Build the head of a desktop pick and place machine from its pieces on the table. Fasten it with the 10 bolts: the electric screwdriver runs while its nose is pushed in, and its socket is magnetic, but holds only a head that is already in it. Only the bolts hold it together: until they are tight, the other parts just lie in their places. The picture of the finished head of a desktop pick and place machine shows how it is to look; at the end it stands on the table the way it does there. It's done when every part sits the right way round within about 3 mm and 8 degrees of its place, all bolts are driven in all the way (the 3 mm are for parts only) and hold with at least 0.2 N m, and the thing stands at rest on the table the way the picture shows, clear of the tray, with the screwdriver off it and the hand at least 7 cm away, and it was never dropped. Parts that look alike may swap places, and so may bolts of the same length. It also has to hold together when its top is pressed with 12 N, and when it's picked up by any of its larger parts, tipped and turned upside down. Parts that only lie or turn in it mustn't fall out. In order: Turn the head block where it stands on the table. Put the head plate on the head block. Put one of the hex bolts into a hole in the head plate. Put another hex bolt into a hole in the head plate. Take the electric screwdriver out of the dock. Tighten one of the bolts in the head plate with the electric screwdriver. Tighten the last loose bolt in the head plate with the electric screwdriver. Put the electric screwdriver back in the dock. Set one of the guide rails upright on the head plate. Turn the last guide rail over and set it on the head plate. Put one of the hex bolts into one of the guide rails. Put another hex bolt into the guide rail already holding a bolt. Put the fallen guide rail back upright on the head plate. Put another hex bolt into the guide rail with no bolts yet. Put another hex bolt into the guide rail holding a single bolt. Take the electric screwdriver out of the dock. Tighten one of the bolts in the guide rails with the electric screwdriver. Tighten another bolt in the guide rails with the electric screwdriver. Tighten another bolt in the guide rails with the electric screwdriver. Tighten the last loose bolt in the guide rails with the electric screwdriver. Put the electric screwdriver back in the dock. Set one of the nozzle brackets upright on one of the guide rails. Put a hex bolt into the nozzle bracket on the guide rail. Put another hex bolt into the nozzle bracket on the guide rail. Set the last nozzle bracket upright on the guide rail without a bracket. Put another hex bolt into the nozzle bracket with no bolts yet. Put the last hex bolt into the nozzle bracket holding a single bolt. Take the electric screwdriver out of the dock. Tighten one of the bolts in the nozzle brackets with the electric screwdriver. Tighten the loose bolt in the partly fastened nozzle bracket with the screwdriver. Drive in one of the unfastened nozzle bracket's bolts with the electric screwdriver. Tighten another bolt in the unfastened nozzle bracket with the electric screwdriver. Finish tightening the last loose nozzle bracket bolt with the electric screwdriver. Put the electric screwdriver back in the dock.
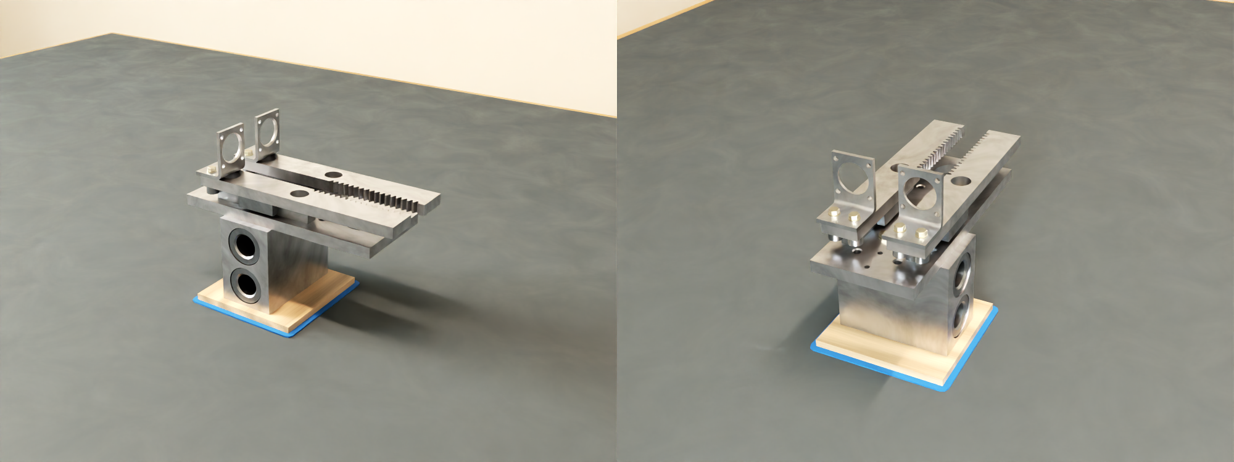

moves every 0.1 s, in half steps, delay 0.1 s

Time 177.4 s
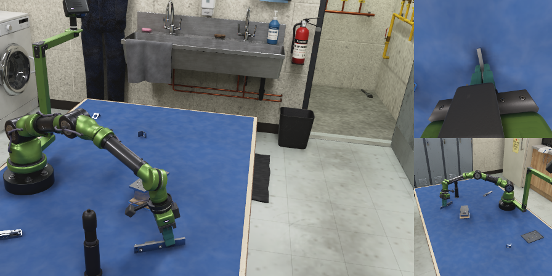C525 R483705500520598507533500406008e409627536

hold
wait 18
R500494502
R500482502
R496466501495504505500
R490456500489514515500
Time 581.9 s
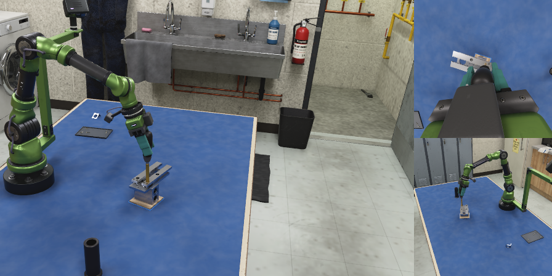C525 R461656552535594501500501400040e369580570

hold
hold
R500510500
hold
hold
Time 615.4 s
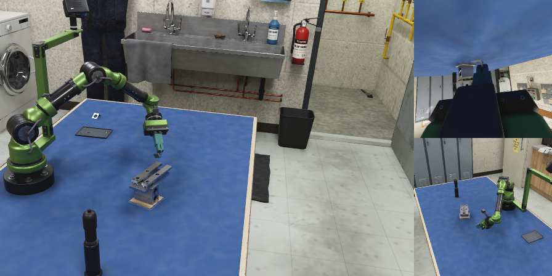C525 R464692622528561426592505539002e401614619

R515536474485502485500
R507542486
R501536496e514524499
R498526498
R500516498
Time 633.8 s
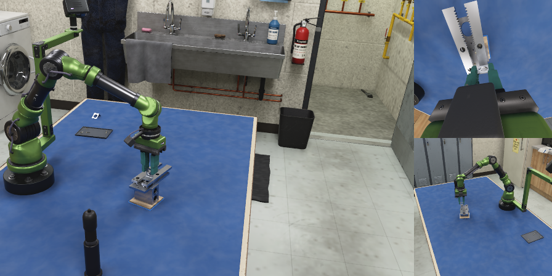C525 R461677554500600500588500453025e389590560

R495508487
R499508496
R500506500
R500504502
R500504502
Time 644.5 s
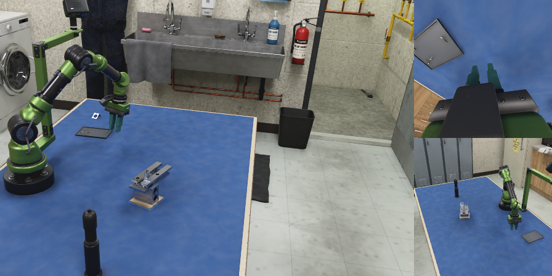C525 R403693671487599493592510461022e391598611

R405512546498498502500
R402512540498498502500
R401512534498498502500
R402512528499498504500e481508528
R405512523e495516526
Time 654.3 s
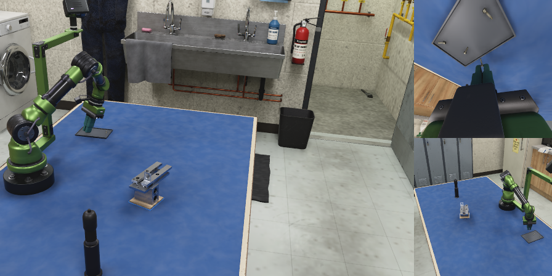C525 R379699674464593488571518432006e398606614

R568488445485558526500
R567486446487558527500
R564484444489558529500
R559482447491558528500
R557480450493558528500
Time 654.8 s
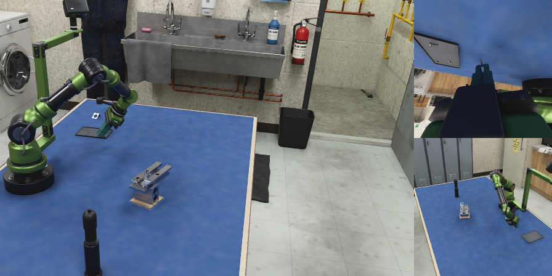C525 R395696661441581503524521405006e406606600

R560476455496558529500
R565474456500560529500
R569472457501560526500
R572472455503558526500
R574470452507558525500
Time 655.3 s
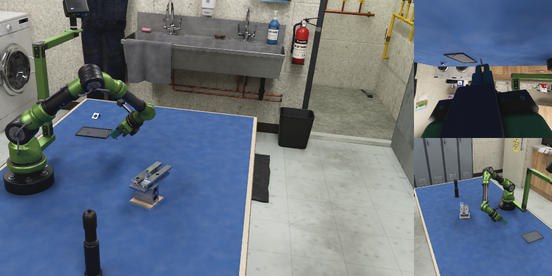C525 R414688647434562542459518410006e410606576

R576470450509560525500e494504422
R576470444509558523500
R575470438510554518500
R573470436511554516500
R572472432513552516500
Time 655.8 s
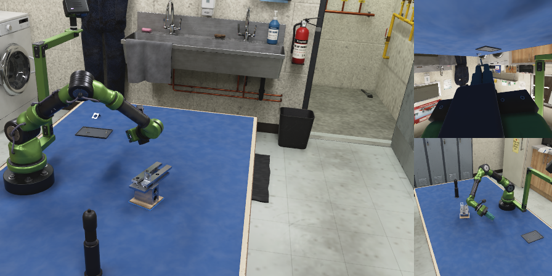C525 R435679631456544578416512447006e406606557

R567470429513550514500
R563470426515548511500
R560470423514546509500
R559470421514546507500
R557472417513544505500
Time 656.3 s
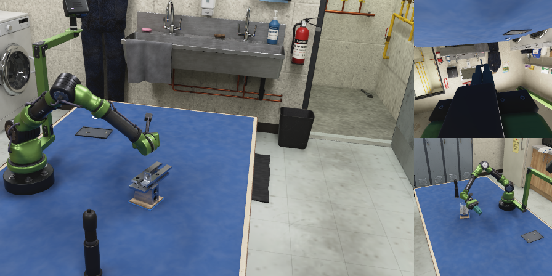C525 R451672613489531594401507486006e400605547

R552474414513542505500
R547472411513542505500
R544474407513542503500e465498466
R540480404513542502500
R535484403512540500500
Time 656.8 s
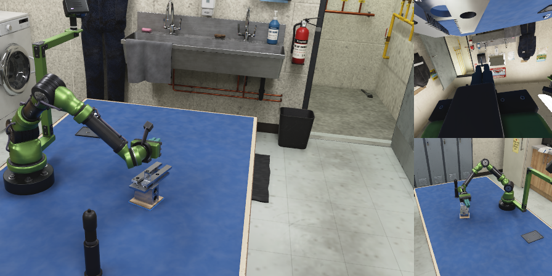C525 R465664585530518594405501530006e389603536

R529484400512538500500
R520486398512538500500
R512496398512538498500
R506506397511538496500
R499514396509536496500e485506485
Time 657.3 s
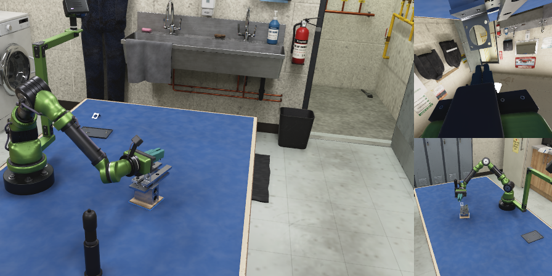C525 R470662557562507578422497562006e381604528

R495518397509534496500e499504494
R497520403509534496500
R499524414507530496500e506516489
R500530439506520499500
R501532465504512499500
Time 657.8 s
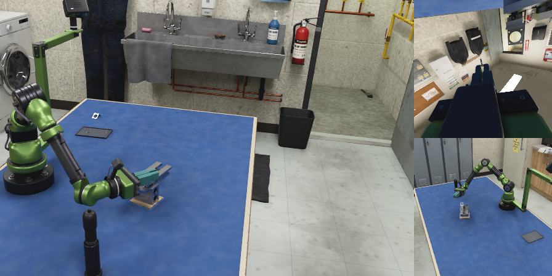C525 R469668534580501560440494580006e381606526

R500526482
R501514494
hold
hold
hold
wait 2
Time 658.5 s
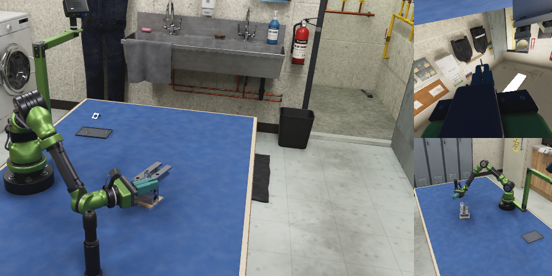C525 R470672531582500557443493582006e382610523

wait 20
R495500507
R489502518
R484500530
R481498538
R480498543
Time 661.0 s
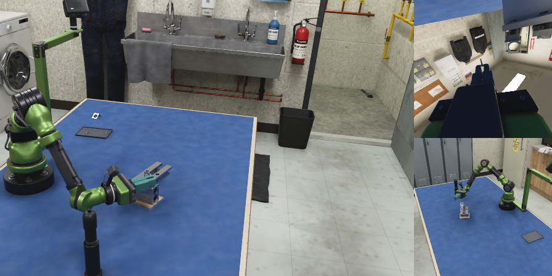C525 R466672537582500557444493582006e381607525

R479498545
R477498546500500498500
R477502546
R484508534
R491518518
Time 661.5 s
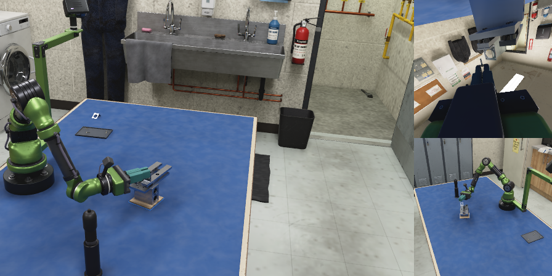C525 R461672548583499556444494582006e379604527

R497522507
R498518500
R500512498
R500508498
hold
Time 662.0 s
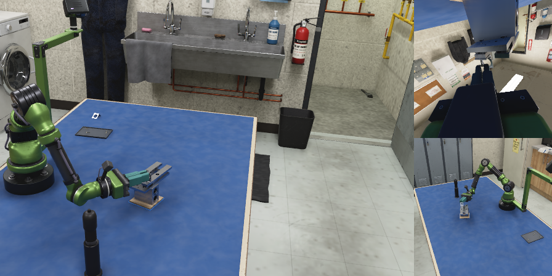C525 R460677549582499557443494582006e380607525

R502502498
R502502500
hold
hold
R498500500
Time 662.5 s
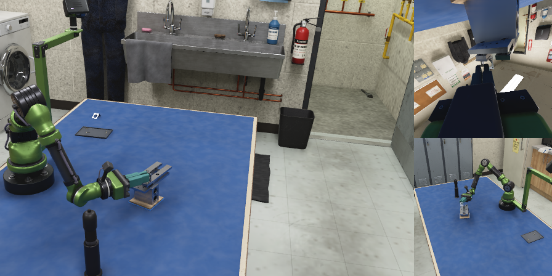C525 R460677549582499557443494582006e381607525

R498500498
Re505496505
R499500496
Re510496510
R502500498
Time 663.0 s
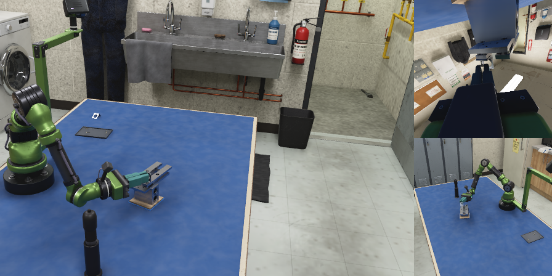C525 R460677548582499557444494582006e382607526

R502500502
R502500502
R503500504
R501500504
hold
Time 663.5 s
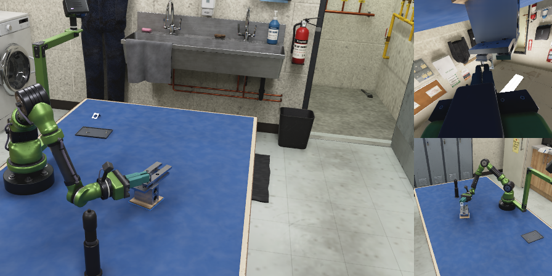C525 R461677549582499557443494582006e383607527

R498500500
R498500498
hold
R500502498
hold
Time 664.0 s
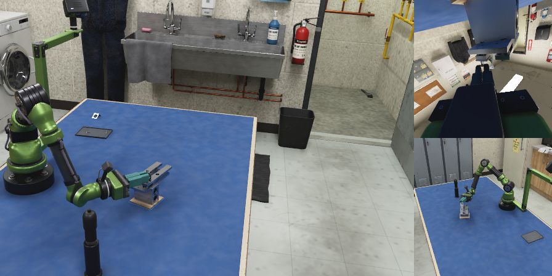C525 R460677549582499557443494582006e383607527

hold
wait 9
R500502500
R500504500
R500504500
R500504500
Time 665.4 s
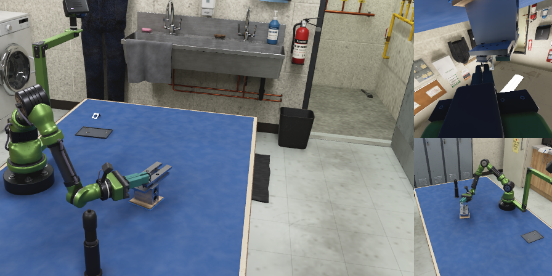C525 R460678549582499557443494582006e383607526

hold
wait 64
R500502502
R500504502
R500504502
R502504502
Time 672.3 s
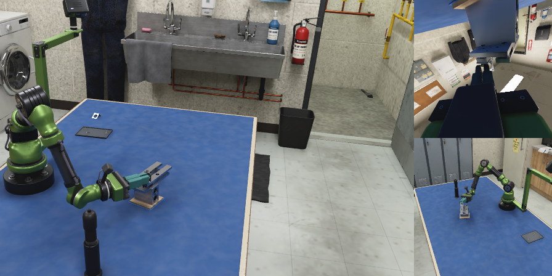C525 R460679549582499557443494582006e383608526

hold
hold
R500502500
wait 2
R498502500
R500502498
hold
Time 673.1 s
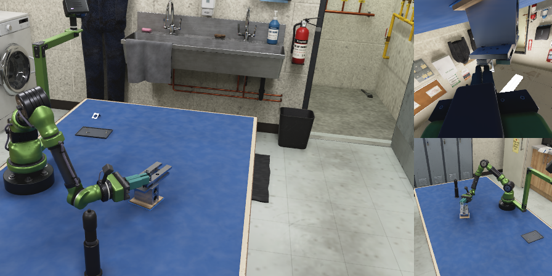C525 R460679549582499557443494582006e383608526

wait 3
R500502498500500500514
R500502498500500500504
hold
R498500498
R493498495
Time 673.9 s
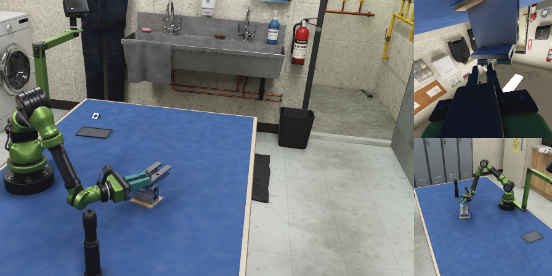C525 R460679549582499557443494582020e383609525

R488484490
R485464489
R489448504501494504500
R493438528502486508500
R497440558503476514500
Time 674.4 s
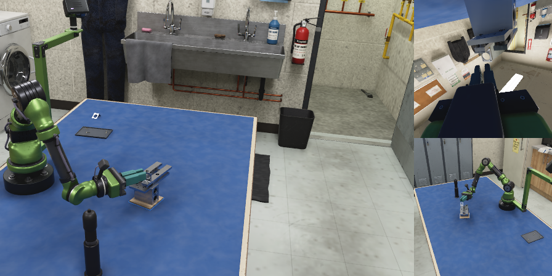C525 R458672548581500558442493581010e380603529

R496448582504466518512
R498460598504460520500
R497470607502460522500
R491488608501458524500
R487504605499458525500
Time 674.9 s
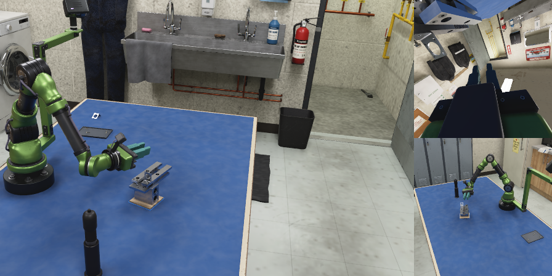C525 R457660570559510580423480560022e380592543

R480518602495458527500
R474526601493458528500
R465530599489458527500
R458532594485460526500
R455536591480460524500
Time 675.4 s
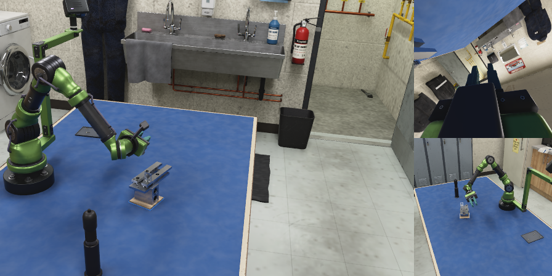C525 R449665601515527595413459525022e389592554

R456538593478462525500
R455540589476462523500
R453542581471462520500
R450544577467464517500
R448544578464466513500
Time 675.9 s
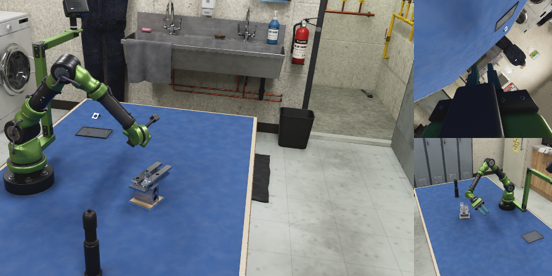C525 R437676625473547584418443506022e398595568

R450546577463468508500
R452546577460468504500
R454544577461472498500
R456542574462474493500
R456536576463478487500
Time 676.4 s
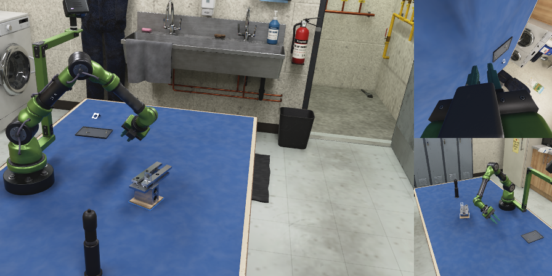C525 R424688644452568554420441503022e401597585

R457530580466480482500
R459526580471482479500
R459522580477486476500
R459516582482488473500
R456512586488490472500
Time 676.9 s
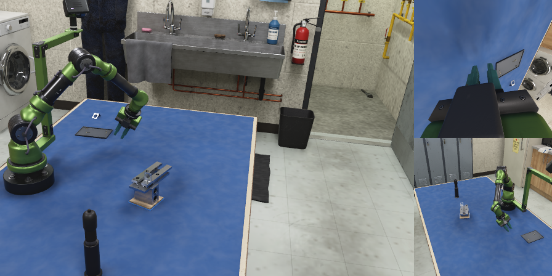C525 R412696668459589520409458503022e392599611

R454508585492492473500
R451506581497492474500e468506541
R448504576500494478500e481508528
R448500574502496479500e484510524
R459510559503496483500e492514522
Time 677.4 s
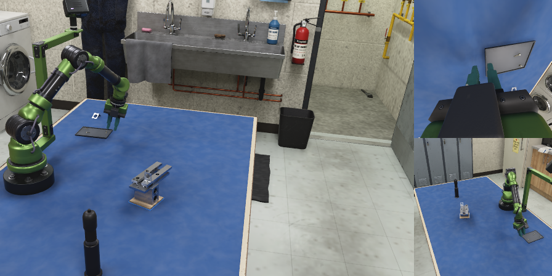C525 R398698690480597513402480497022e384601622

R477526537504498489500e504520520
R489530518
R495518507e511512504
R500508500
hold
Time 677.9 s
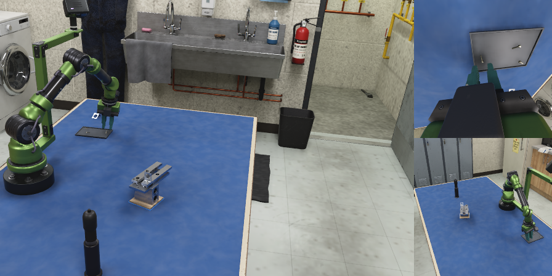C525 R394703697487598514401487496022e386605625

hold
R500500500
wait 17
R500502500500500498489
R498506500500504498500e504504501
R498510500500506500500
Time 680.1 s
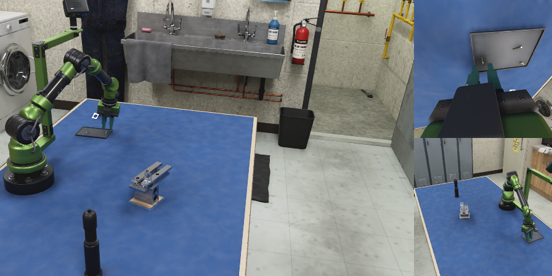C525 R394704697488598514401488496022e386605625

R500514500500506500500
R500512500e510508500
R498510500
R500506500
R498504500
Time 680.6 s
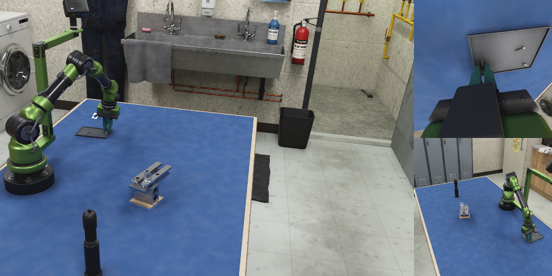C525 R393707697488598515401488499011e388607626

R500502500500500500489
hold
hold
hold
hold
hold
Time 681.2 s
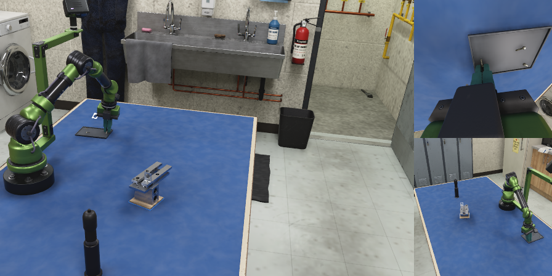C525 R393707697488598515401488499006e388607626

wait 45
R500498500
R500488500
R503474493500502502500
R518472468496504509500
R537478441493504518500
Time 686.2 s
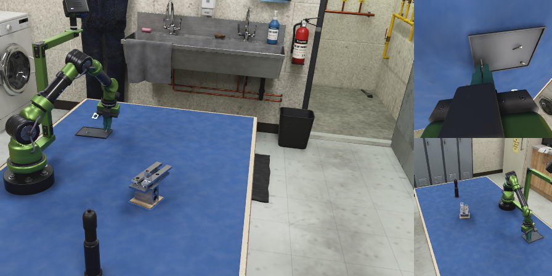C525 R394703696487598515401487500006e388605624

R548486423494506522500
R550490414495506524500
R548492413497508527500
R543490412502510528500
R541486412508512529500
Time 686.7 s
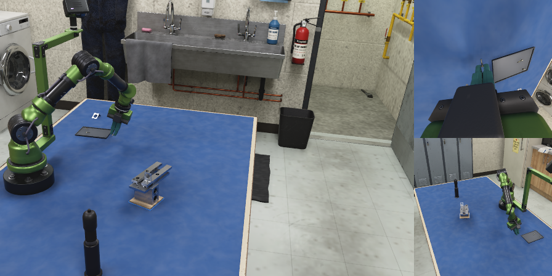C525 R406700674467593513406466508006e398603610

R540480414514514528500e537500413
R539474419522516526500
R541470422528518525500
R546466427533522522500
R552462432536526517500
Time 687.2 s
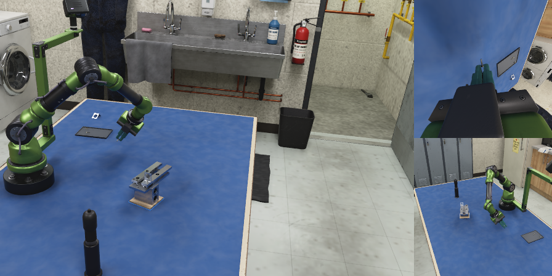C525 R419692650449576540421440511006e407602580

R556458432538530509500
R557454429541532502500
R559456429540534494500e473502397
R561458426537534490500
R565458426534534485500
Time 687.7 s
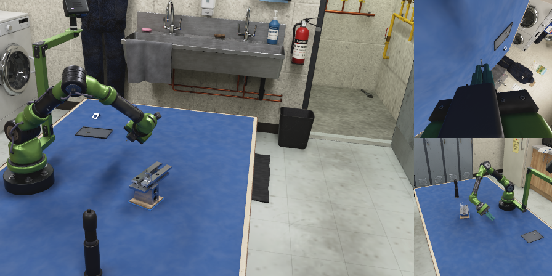C525 R435680630467554577424437512006e401602553

R565458426531536481500
R564462422526538478500
R559464419524538477500
R554464414521536473500e446508435
R551464408517536472500
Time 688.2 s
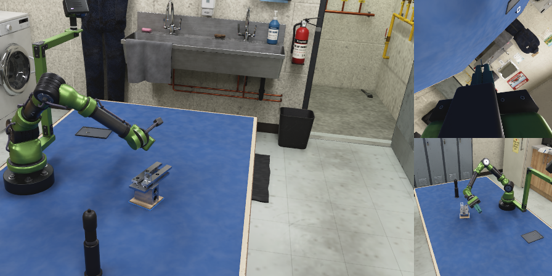C525 R452669608507535593417450525006e388603535

R546464407513538473500
R542466406509538472500e452484483
R535470401507538472500e460472506
R530474396502538471500e466470513
R525476393500538471500e473474516
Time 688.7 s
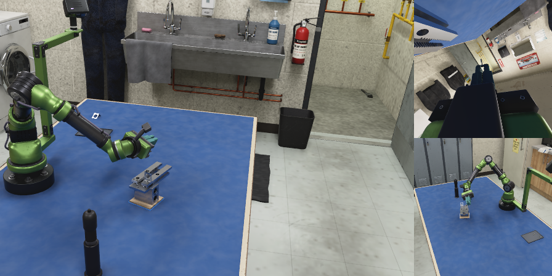C525 R461661584544522587419467549006e377600530

R521480394498538472500e481478516
R513490393494538473500e486484513
R505502393493540475500e494490509
R497514396491538475500e503498505
R494522401489538478500e510506500
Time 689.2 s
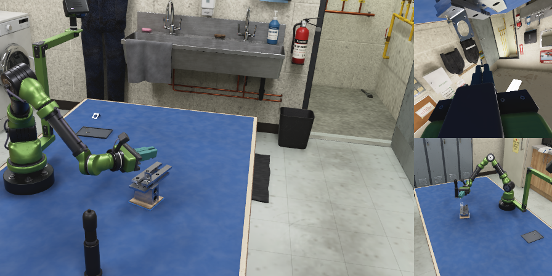C525 R465659552578509562439491579006e373595534

R493526404490536480500e517512494
R494528409488534480500e523516491
R494532432491524486500e526522487
R496536458494516493500
R498528480497508496500
